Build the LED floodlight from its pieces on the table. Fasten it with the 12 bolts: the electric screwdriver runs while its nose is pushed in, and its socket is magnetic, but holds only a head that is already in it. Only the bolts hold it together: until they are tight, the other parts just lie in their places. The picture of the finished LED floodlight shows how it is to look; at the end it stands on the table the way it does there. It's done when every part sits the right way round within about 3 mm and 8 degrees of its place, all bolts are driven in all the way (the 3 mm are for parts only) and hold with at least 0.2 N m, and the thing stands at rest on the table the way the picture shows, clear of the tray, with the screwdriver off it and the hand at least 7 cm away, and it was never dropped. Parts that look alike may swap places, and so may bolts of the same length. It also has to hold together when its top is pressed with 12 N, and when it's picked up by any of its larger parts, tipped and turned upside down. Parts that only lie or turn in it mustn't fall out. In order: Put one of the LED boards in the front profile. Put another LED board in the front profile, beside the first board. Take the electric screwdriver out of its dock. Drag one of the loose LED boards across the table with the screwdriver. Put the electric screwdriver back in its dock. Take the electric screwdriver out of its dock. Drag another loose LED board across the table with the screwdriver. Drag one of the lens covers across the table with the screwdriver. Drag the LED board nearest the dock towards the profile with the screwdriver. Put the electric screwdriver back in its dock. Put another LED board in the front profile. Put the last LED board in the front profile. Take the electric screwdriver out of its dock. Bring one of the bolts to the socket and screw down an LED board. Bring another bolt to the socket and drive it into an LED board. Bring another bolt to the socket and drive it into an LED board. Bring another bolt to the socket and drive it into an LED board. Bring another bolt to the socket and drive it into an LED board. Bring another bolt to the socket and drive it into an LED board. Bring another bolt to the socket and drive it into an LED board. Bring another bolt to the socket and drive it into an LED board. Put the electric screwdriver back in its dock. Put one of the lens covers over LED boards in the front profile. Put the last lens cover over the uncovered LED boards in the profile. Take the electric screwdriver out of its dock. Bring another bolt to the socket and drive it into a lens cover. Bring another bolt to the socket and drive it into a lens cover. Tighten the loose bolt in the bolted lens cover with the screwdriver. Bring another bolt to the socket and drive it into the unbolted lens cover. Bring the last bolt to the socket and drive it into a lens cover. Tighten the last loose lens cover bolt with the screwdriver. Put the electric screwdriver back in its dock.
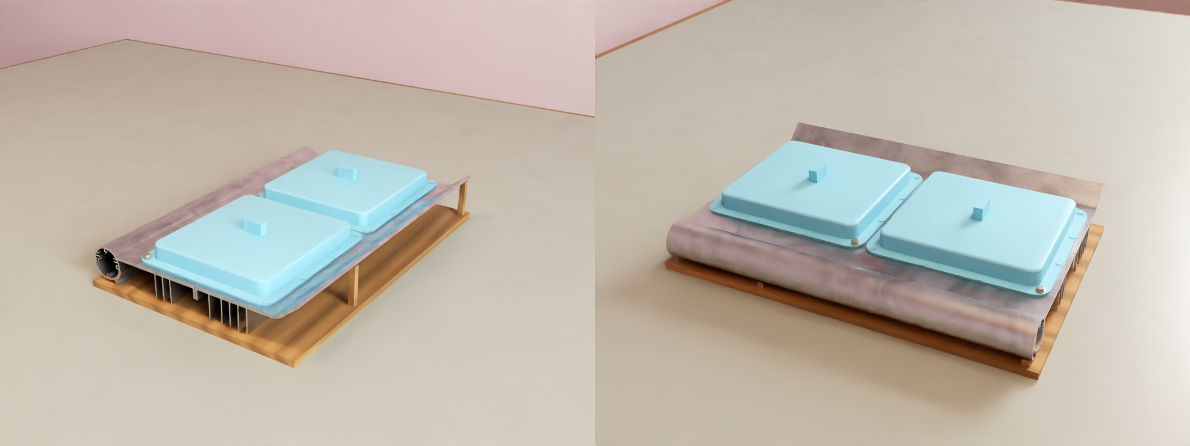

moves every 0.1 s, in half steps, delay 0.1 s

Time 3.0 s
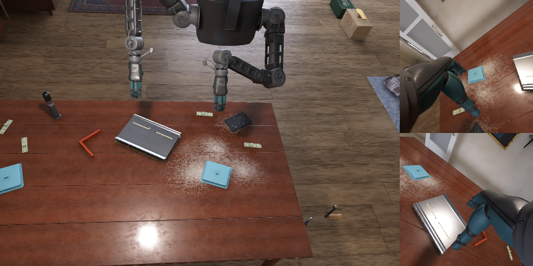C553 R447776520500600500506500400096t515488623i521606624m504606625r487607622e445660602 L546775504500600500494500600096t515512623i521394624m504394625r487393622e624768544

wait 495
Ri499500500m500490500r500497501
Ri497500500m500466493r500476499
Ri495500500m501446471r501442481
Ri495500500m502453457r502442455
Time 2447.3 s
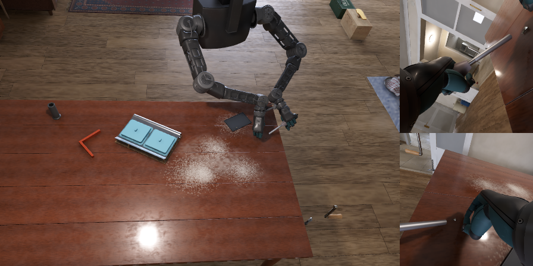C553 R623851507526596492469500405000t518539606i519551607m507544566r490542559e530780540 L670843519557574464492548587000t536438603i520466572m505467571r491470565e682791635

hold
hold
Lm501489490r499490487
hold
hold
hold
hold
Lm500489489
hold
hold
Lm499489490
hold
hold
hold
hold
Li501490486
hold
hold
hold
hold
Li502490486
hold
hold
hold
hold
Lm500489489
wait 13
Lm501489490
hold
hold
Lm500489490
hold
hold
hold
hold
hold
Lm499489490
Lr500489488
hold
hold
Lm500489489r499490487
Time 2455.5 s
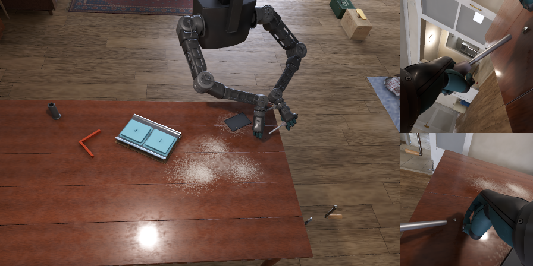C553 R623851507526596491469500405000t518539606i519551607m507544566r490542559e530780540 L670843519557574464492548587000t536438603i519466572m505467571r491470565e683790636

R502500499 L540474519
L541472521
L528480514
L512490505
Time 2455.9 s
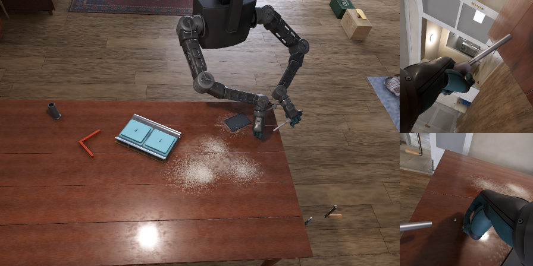C553 R623851507526596492469500405000t518539606i519551607m507544566r490542559e530780540 L678838524558574464492549587000t536438603i520465572m505467571r491470565e687786642

hold
L500498500
hold
hold
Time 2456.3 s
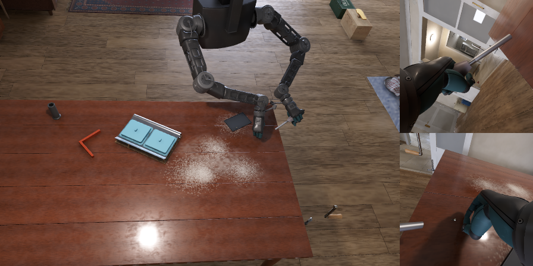C553 R623851507526596491469500405000t518539606i519551607m507544566r490542559e530780540 L679838524557574464492549587000t536438603i520465572m505467571r491470565e687785642

hold
hold
hold
R500490500499496503500
R501478497499488507500
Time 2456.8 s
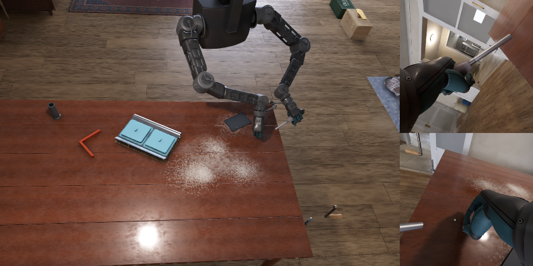C553 R623851507526596492469500405000t518539606i519551607m507544566r490542559e530780540 L679838524557574464492548587000t536438603i520465572m505467571r491470565e687785642

R502476492502470520500i500500499m500500502r500500501
R505484488502448533500t500499500i500503500m500500505r500499504
R504496486500436538500t500495501i499509501m500500504r500499506
R503506485499434539500i499508501r500499505e510468490
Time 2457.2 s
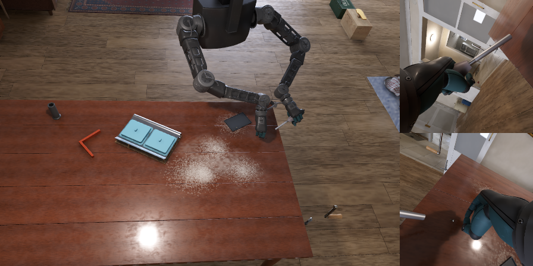C553 R623847505507600498503497400000t518538606i519555607m507544570r490541563e531775538 L679838524557574464492549587000t536438603i520465572m505467571r491470565e687785642

R501516486499448532500t500496501m499500502r500500503
R501518490500466521500
R501514497499482510500m500500502r500500501 Lm501489489
Rm500500502
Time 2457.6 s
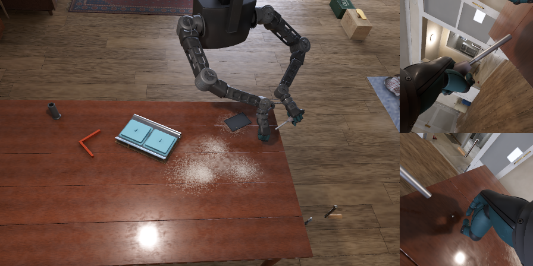C553 R622850503490599496531500405003t518534607i518560608m506544572r490541566e533772537 L679838524557574464492548587000t536438603i520465572m506467571r491470565e687785642

R499500498500498500500m500500502
Lm500489489
hold
hold
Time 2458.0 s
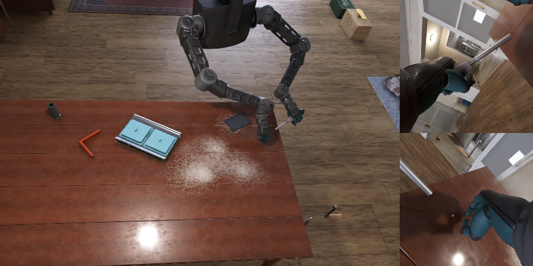C553 R622850503490599496532500405003t518534607i518560608m506543574r490540566e533772537 L679838524557574464492548587000t536438603i520465572m506467571r491470565e687785642

hold
R502500499
hold
Lm499489489
hold
Lr500490487
hold
hold
hold
hold
Lr499490487
hold
Lm500489490
hold
Li501490485
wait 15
Lr499490487
hold
hold
Li502490486
hold
hold
hold
hold
hold
hold
hold
Lm501489489
hold
Lm500489489
hold
hold
R501500502
R512504505
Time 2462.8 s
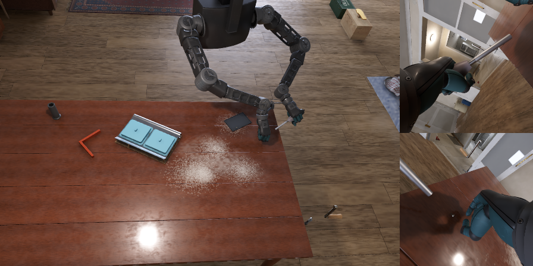C553 R622850503490599496532500405003t518534607i518560608m506543574r490540566e533772537 L679838524557574464492548587000t536438603i520465572m506467571r491470565e687785642

R524508510
R533510514
R534510513
R525512509
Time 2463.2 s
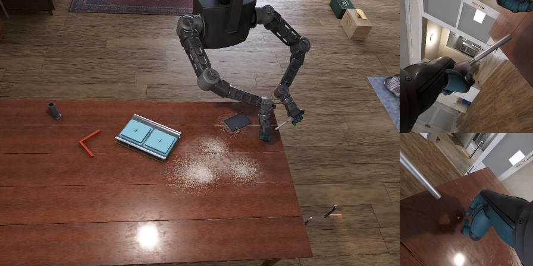C553 R627852505490599496532500405003t518534607i518560608m506543574r490540566e539774541 L679838524557574464492548587000t536438603i520465572m506467571r491470565e687785642

R512514505
R503516501
R502516499e502520512
R502510499
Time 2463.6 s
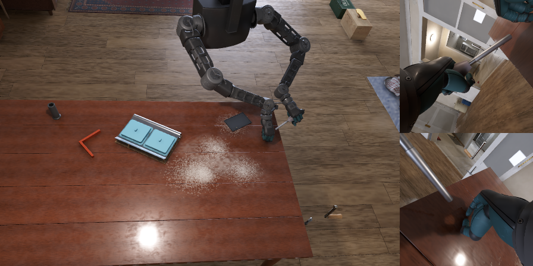C553 R630855506490599496532500405003t518534607i518560608m506543574r490540566e541776544 L679838524557574464492548587000t536438603i520465572m506467571r491470565e687785642

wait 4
Ri499501501
hold
Rt500505500i500496501
Lm499489489
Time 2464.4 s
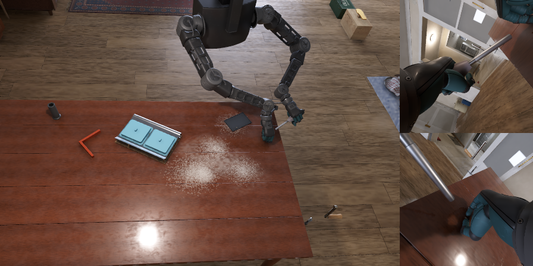C553 R630856506490599496532499405003t517534607i518560607m506543574r490540566e541777544 L679838524557574464492548587000t536438603i520465572m506467571r491470565e687785642

Ri501495500
Ri501495500
Rt500501500i501495500
Rt500503500
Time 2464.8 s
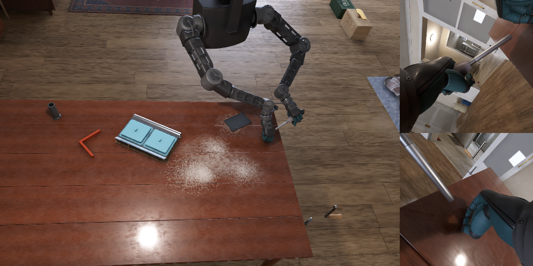C553 R630855505490599496532499405000t518539607i519555608m506543574r490540566e541777544 L679838524557574464492549587000t536438603i520465572m505467571r491470565e687785642

Rt500504500
Rt500501499i500499499
R499504503t500502498i500497498m500500497r500500497
R499500503
